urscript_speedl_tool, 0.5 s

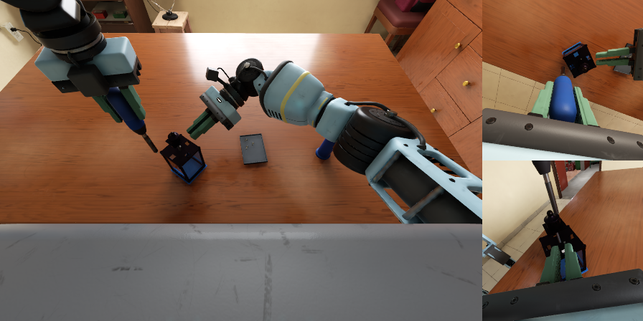R -126 406 320, -75 41 -52, -57 0 82, 9. L -212 269 258, 1 100 -1, 98 -1 17, 31. Base. Head 0 60. Camera 1301, 0 87 50, 100 0 0

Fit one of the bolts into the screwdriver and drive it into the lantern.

speedl(in_tool([0.002, 0.003, 0.032, 0.00, 0.00, 0.00]), a=5) # right
rq_move(233) # right
speedl(in_tool([0.033, 0.000, 0.018, 0.01, 0.01, 0.00]), a=5) # left
rq_move(255) # left
set_base([0.000, 0.000, 0.000])
set_head([0.00, 0.00])
